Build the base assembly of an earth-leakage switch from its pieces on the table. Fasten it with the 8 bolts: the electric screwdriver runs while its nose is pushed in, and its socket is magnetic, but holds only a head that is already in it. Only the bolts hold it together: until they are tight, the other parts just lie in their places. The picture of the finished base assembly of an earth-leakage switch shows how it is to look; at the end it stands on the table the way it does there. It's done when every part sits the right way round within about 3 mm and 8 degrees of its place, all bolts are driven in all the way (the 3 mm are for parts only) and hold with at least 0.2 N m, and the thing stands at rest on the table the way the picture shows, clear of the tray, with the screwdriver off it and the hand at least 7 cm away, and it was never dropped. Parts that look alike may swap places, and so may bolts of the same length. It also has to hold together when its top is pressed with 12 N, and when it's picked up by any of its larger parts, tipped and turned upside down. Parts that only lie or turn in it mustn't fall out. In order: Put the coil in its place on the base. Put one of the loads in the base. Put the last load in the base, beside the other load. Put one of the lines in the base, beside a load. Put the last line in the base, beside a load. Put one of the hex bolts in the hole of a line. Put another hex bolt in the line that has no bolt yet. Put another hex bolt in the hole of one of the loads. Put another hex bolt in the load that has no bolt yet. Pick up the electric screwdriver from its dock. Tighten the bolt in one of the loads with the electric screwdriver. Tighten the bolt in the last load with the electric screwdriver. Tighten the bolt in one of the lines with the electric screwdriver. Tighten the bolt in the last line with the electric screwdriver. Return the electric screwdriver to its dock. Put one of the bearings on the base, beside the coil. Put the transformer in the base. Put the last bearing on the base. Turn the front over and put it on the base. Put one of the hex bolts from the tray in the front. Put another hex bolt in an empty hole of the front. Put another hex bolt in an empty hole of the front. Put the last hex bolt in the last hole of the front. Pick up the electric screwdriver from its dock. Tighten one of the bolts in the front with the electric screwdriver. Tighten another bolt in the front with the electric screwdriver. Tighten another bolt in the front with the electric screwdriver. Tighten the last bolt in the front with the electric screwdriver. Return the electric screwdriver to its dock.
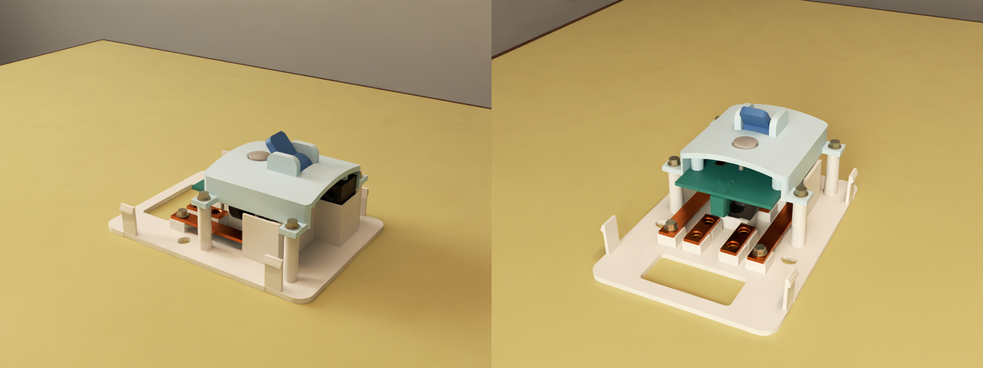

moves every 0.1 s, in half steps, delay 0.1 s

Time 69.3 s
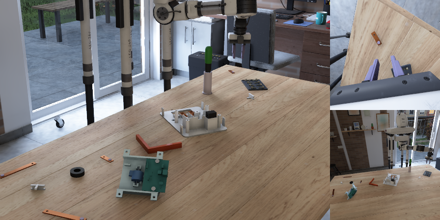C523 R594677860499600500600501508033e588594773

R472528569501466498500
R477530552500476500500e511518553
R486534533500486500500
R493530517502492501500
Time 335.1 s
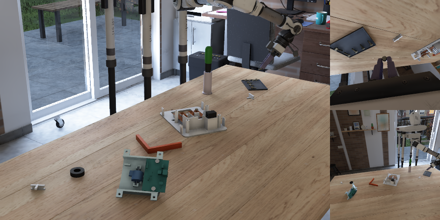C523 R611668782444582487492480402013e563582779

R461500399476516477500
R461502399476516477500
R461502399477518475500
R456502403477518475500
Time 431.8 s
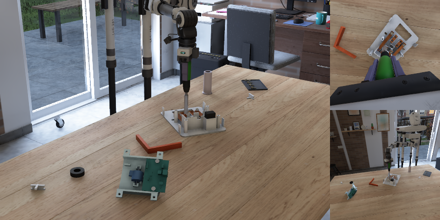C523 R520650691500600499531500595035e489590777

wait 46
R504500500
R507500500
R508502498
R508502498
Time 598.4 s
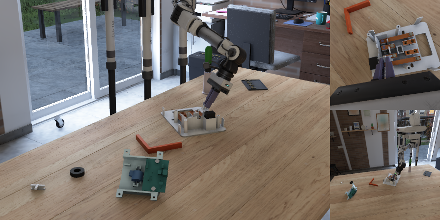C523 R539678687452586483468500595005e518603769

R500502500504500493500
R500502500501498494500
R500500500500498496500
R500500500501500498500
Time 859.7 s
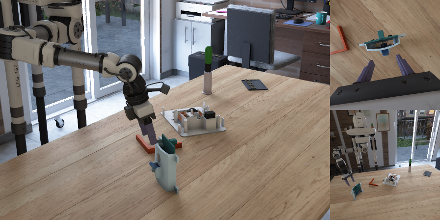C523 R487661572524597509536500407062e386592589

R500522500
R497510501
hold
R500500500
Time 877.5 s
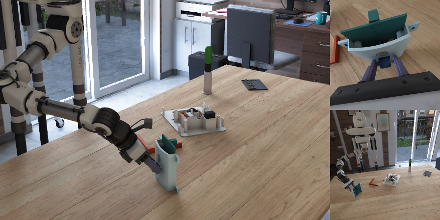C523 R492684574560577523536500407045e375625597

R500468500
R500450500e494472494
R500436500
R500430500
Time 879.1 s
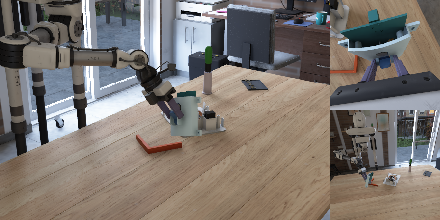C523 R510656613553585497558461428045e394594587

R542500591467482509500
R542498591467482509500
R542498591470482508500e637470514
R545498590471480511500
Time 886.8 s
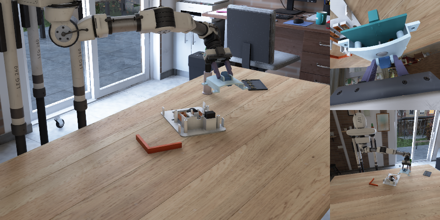C523 R562658722525565428594500533045e496593694

R481500477
R471502467
R460504454
R449506441502502501500e502474425
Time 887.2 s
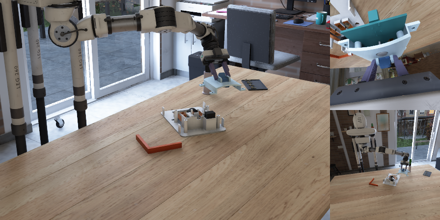C523 R558659717526565428594500534045e497591687

R441504434e497456425
R435504428e490448430
R436506426
R438510427e486472428
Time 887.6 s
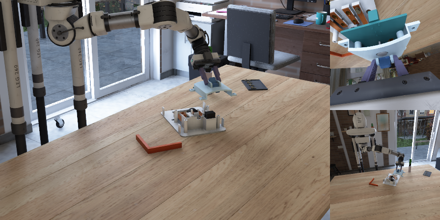C523 R544660701526565429594499534045e496582667

R446506434502502501500
R453508445
R466516460
R478524474e496504484
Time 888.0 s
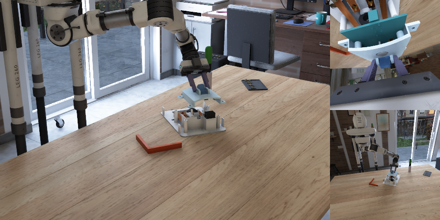C523 R533662688525566429594499533045e494579655

R486528488
R495522497
R500514500
R500506500
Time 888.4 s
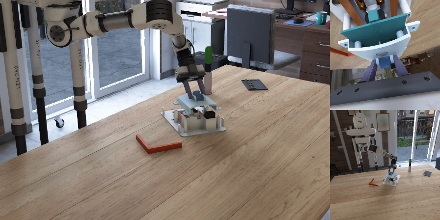C523 R531668686525566429595500533045e494581654

hold
hold
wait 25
R500500500
R500502500
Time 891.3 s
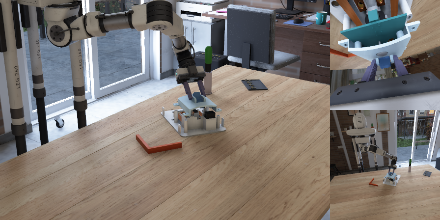C523 R531668686525566429594500533045e494581654

R501506503
R501508503
R500510500
R500508500
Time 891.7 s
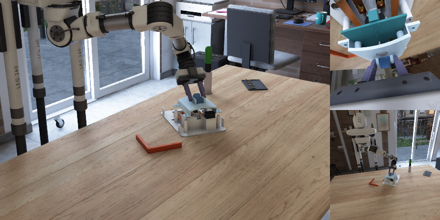C523 R531670686525566429595500533045e494582655

R500508500
R499508502
R499508502
R500506500
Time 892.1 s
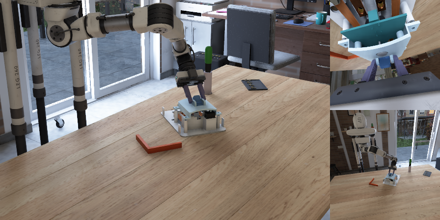C523 R531672686525566429594500533045e494584655

R500504500
R500502500
R500502500
R500502500
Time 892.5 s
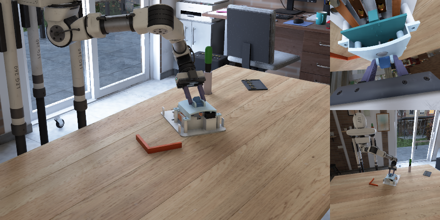C523 R531673686525566429594500533045e495585655

R499502502
R499502502
R500498500500500500500
R500498500
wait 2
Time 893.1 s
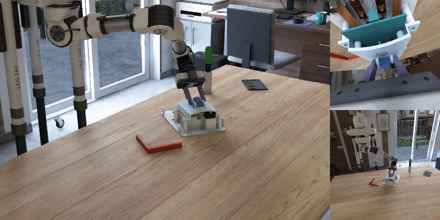C523 R531673686525566429595500533045e495585655

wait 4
R500500500502500501515
R500500500502500501509
hold
hold
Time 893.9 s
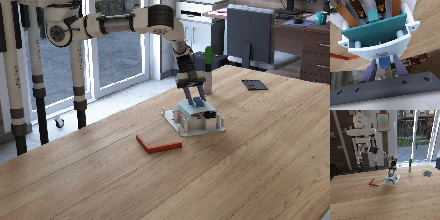C523 R531673686525566429595500533045e495585655

hold
hold
hold
R500496500
R498488499
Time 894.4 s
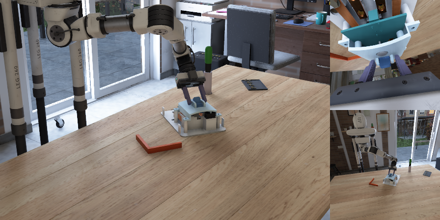C523 R531673686525566429595500533054e495585655

R500480500
R500476500
R500480500
R500484500
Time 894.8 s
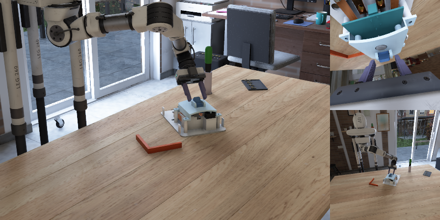C523 R531669686525566429595500533054e494583654

hold
hold
R500500500
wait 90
R500492500
R500482500
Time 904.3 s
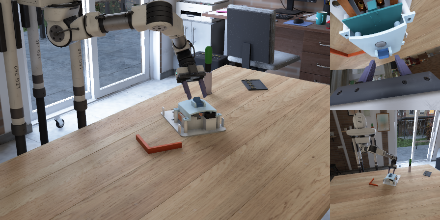C523 R531667686525566429595500533054e494581654

R500462500
R498444499e488460493
R499428497
R501422498
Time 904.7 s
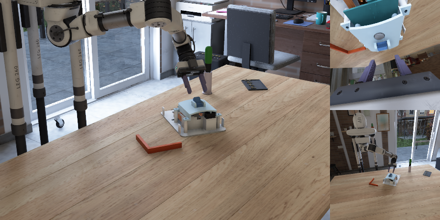C523 R531658686525566429594500533054e491574652

R501426498e483454493
R500436500
R500452500
R500470500
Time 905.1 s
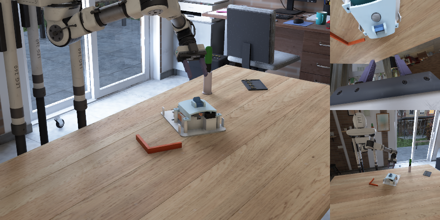C523 R531643686525566429594500533054e488565650

R500484500
hold
hold
hold
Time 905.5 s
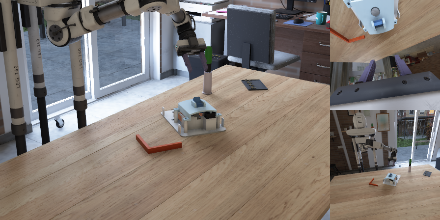C523 R531640686525566429594500533054e487564650

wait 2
B500502500
B500505500
B500508500
B500511500
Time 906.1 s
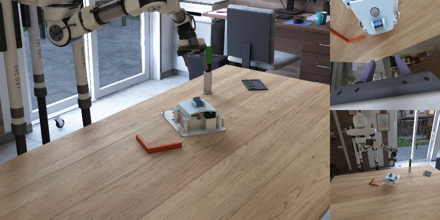C523 R532640687525566429595500533054e489564651

B500514500
B500517500
B500519500
B500522500
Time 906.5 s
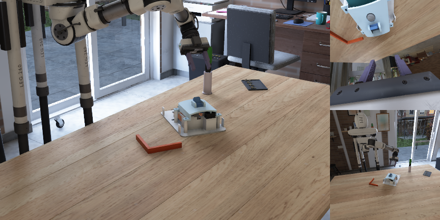C523 R535640691525566429595500533054e491564655

B500525500
B499528500
B499530500
B500533500
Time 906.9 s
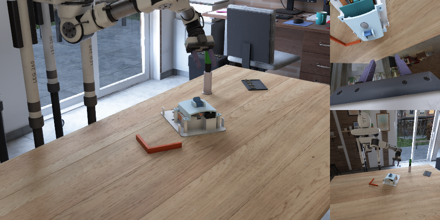C523 R541640699525566429595500533054e498564663

B500535500
B500536499
B500538499
B500540500
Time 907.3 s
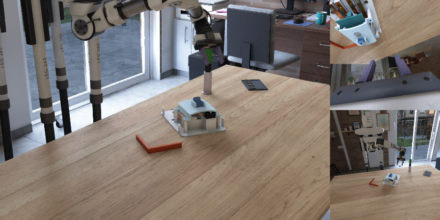C523 R552640713525566429595500533054e509564678

B500541500
B499542500
R500500500 B499544500
B500545500
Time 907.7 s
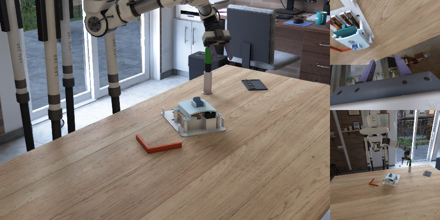C523 R561640725524566429595500533054e518564689

B500545500
B500545500
B500546500
B500546500
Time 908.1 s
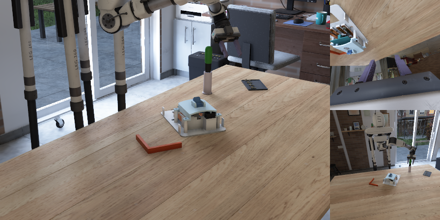C523 R573640740524566429595500533054e530564705

B499546500
B499545499
B500544499
B500543500
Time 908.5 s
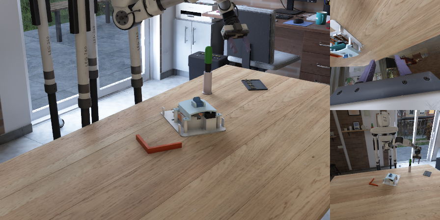C523 R585640756524566429595500532054e542564720

B500542500
B500541500
B500540500
B499539500
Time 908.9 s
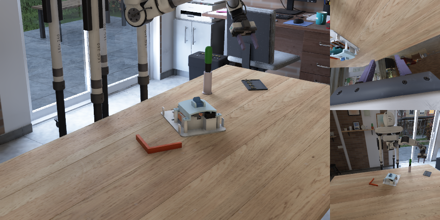C523 R596640770524566429595500532054e553564735

B499537500
B500534500
B500532500
B500530500
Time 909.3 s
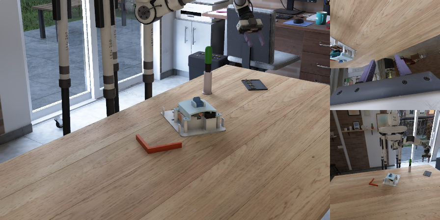C523 R606640783524566429595500532054e563564747

B500527500
B500525500
B500522500
B500519500
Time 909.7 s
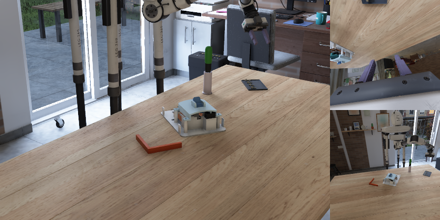C523 R614640794524566429595500532054e571564759

B500516500
B499514500
B499511500
B500508500
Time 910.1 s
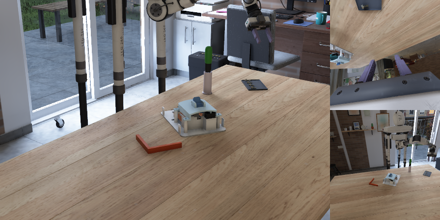C523 R618640799524566429595500532054e575564764

B500504500
hold
hold
hold
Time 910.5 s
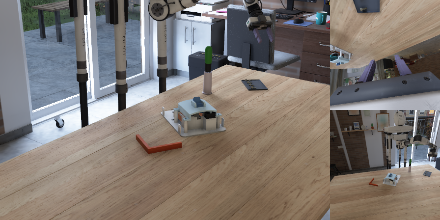C523 R619640800524566429595500532054e576564764

hold
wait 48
R499504502501498503466
R496510502502494508500
R492520507507488516500
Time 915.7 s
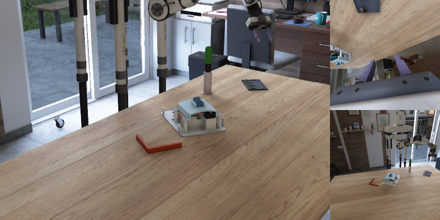C523 R619640801524567430594501533054e576565764

R490532510511480525500
R487542515515470534500
R483550518518464538500
R480556519519460539500e495526465
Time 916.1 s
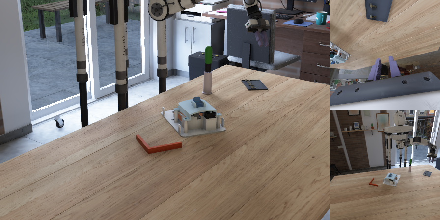C523 R616648803521577440585516550020e576570758

R479556520522456538500
R481554521523454536500
R481554521523454532500
R480554523524452530500e491538463
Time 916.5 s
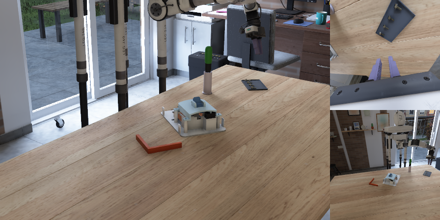C523 R612660808514590459557526578020e574578751

R480552523525450528500
R479552520526450524500
R479552520528450520500
R482548520527452518500e483546465
